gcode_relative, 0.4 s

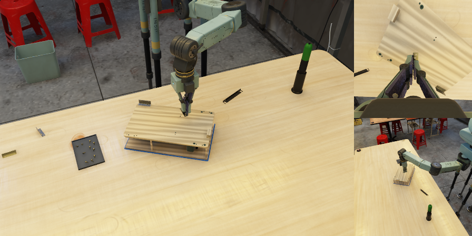R 786 -227 891, 0 0 -100, 4 -100 0, 0. Base. Camera 1669 -549 1713, -70 23 -68, 33 94 -3

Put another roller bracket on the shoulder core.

G91 G1 X-6.9 Y62.0 Z-0.9 A-0.1 B0.1 C35.6 S0.0
